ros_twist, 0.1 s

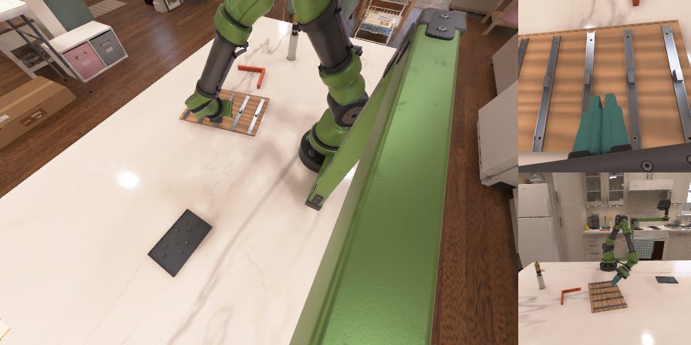R 375 33 63, 24 -67 -70, -94 -34 0, 5. Camera 12 442 530, 24 -44 -87, -88 -48 0

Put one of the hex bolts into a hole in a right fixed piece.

twist: {linear: {x: 0.000, y: 0.002, z: 0.006}, angular: {x: 0.81, y: 0.37, z: 0.58}}
gripper: {position: 0.002}
